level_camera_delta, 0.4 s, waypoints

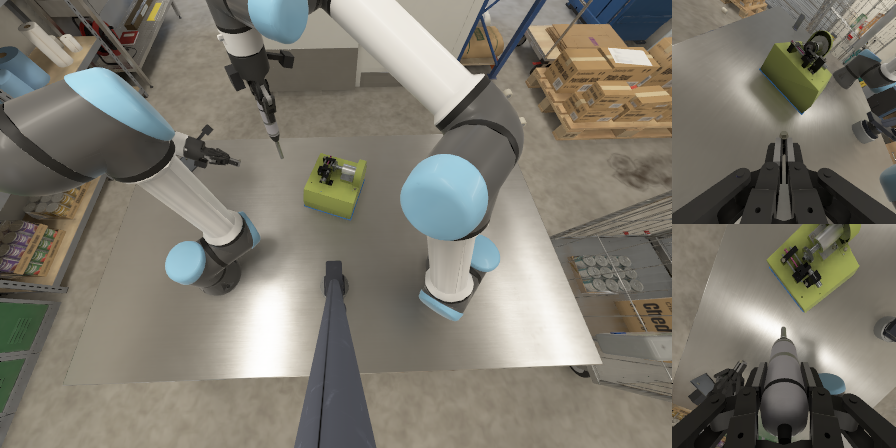R -181 423 500, 0 100 0, 53 -1 -85, 34. L -386 685 540, 88 46 -6, 23 -55 -80, 3. Camera 840, 0 92 39, 100 0 0

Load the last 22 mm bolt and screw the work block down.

R500499500500500500490 L578480490522542470497
